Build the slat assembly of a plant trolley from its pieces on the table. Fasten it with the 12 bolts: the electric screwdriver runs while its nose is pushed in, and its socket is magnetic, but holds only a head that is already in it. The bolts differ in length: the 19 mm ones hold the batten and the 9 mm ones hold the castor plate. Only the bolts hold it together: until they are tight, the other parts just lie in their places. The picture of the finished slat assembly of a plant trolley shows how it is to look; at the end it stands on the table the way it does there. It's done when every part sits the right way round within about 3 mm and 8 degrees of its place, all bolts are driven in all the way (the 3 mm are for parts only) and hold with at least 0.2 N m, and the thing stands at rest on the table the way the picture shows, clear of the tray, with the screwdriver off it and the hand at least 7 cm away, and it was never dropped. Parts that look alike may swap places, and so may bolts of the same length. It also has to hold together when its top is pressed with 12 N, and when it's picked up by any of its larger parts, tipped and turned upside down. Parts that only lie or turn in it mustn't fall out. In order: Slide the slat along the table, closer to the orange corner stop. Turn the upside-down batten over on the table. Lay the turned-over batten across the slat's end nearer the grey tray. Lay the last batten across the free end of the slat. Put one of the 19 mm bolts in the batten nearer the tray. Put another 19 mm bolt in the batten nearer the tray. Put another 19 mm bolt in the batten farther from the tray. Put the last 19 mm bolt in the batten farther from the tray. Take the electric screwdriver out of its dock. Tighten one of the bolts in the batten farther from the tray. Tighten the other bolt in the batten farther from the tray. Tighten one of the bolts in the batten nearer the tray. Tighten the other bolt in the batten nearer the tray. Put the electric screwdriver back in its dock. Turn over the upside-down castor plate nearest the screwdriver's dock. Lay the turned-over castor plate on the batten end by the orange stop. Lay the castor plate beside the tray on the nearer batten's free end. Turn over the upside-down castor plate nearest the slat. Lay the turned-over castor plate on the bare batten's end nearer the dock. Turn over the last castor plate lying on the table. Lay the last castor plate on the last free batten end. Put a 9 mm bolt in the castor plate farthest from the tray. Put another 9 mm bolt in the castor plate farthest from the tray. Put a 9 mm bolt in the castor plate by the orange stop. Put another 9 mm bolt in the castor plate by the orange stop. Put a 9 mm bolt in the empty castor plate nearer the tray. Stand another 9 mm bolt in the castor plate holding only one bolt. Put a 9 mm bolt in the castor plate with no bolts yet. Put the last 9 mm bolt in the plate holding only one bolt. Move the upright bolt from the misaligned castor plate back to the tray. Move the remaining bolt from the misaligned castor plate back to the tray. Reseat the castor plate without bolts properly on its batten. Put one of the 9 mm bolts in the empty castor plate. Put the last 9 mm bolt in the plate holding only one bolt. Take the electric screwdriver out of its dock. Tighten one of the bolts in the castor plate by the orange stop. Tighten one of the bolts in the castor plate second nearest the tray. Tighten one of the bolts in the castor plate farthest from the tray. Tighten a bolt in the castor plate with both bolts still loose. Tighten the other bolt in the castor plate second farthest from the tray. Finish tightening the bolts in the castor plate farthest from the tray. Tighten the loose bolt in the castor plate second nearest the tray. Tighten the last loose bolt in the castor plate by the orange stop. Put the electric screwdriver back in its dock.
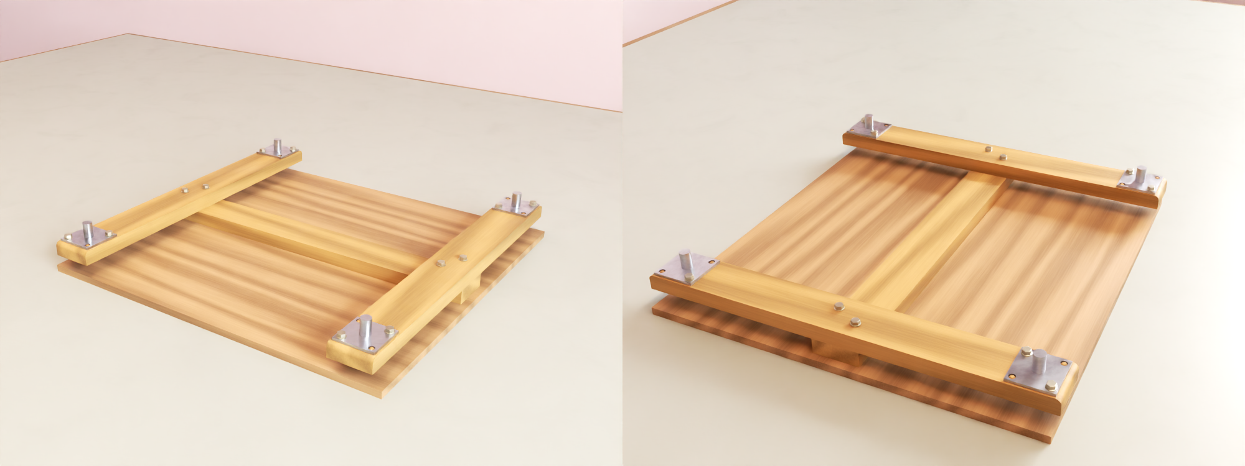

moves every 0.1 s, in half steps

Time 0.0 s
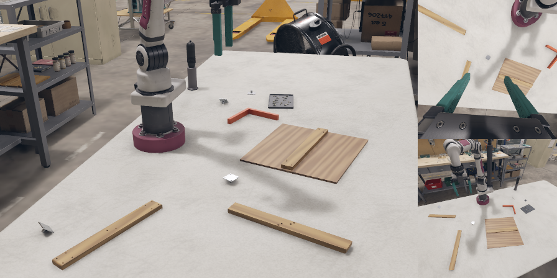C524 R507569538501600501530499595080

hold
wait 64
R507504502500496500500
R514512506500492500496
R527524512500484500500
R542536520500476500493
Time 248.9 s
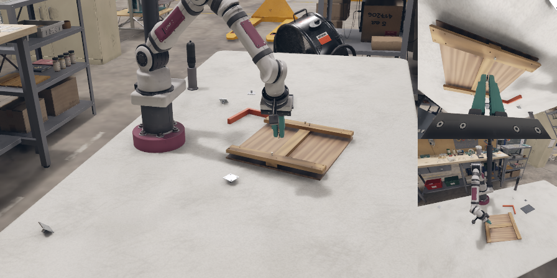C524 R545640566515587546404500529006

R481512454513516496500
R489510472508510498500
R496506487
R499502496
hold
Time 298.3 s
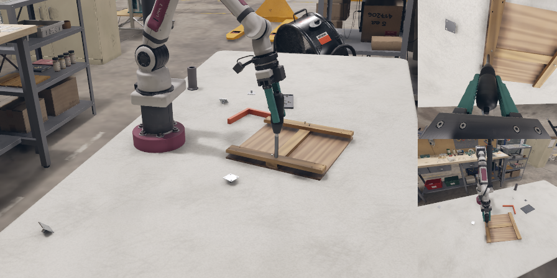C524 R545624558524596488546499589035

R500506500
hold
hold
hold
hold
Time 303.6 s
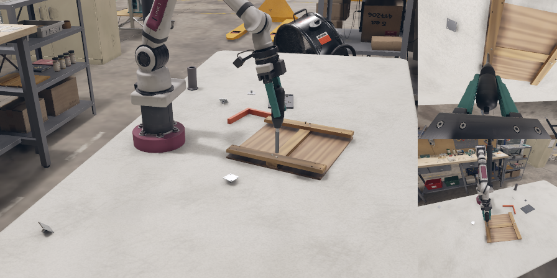C524 R545619559524596489545499589035

R525474534500490500500
R542472552500486500500
R554472565502482499500
R555478575502478499500
R554482579501478497500
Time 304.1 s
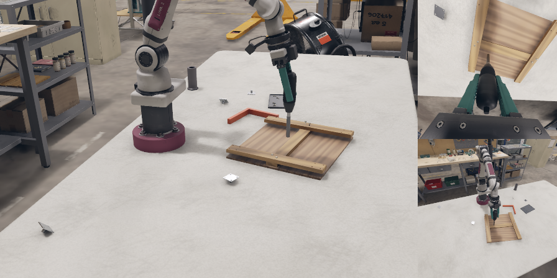C524 R556613573525597492533499595035

R554488584501478497500
R552492584502476499500
R552496586502476499500
R551498589501478497500
R547502588501478497500
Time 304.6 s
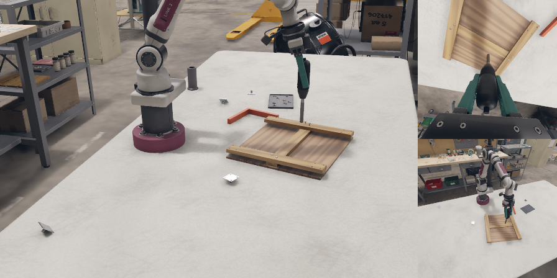C524 R570611596526596497513499599035

R542506585502478499500
R535510577502480499500
R529512566501484497500
R519510548502488499500
R512508532
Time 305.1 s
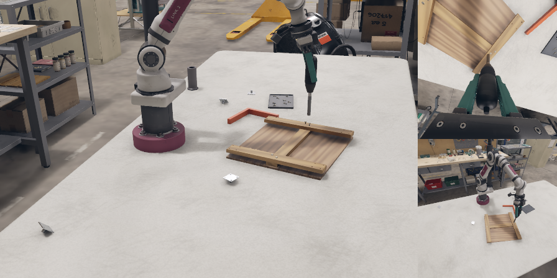C524 R578614615526596502497499600035

hold
R501500504499498498500
R500498500
R500498500500500500500
hold
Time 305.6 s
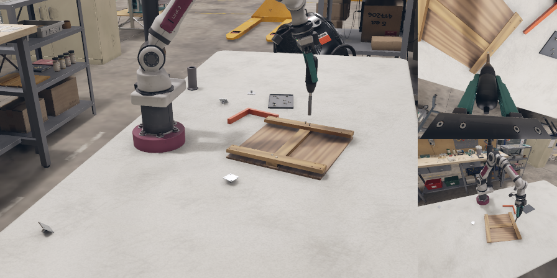C524 R579615617527596502495499600035

hold
hold
hold
hold
hold
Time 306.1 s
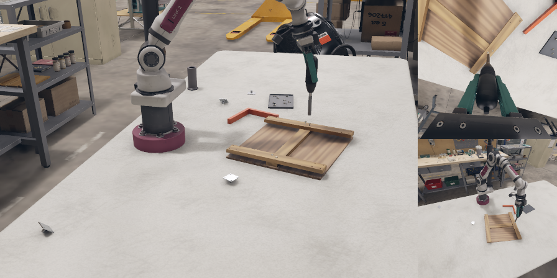C524 R579615617527596502496499600035

hold
hold
hold
hold
hold
